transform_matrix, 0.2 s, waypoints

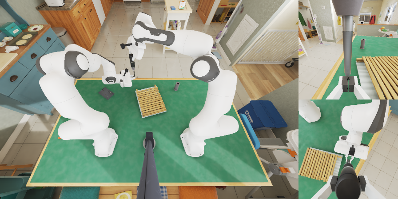R 591 138 1145, -23 41 -88, 87 50 1, 36. L 587 151 916, 26 -96 -14, -97 -26 0, 2. Head 0 60. Camera -93 0 1656, 50 0 -87, 0 -100 0
right matrix: -0.441 0.868 -0.231 0.591 0.763 0.497 0.413 0.138 0.473 0.006 -0.881 1.145; gripper: 0.036
left matrix: 0.037 -0.966 0.255 0.587 -0.134 -0.258 -0.957 0.151 0.990 0.001 -0.139 0.916; gripper: 0.002
head: -0.001 1.048

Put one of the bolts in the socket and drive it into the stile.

right matrix: -0.441 0.867 -0.230 0.591 0.764 0.498 0.411 0.138 0.471 0.005 -0.882 1.139; gripper: 0.026
left matrix: 0.035 -0.966 0.255 0.588 -0.130 -0.258 -0.957 0.151 0.991 0.000 -0.134 0.918; gripper: 0.000
head: -0.002 1.049
